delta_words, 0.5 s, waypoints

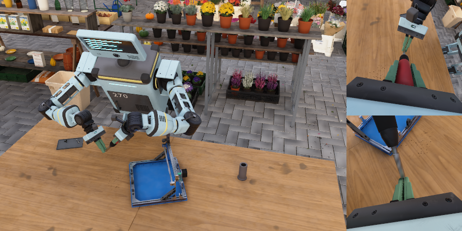R -394 1124 1465, 51 78 -36, -59 1 -81, 3. L -301 1004 1398, -53 75 38, 52 -7 85, 31. Base. Camera 1190, -1 53 85, 100 2 0

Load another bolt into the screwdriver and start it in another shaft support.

R up 1 tipnear 1 open 15 L down 1 away 1 tipnear 1 close 31
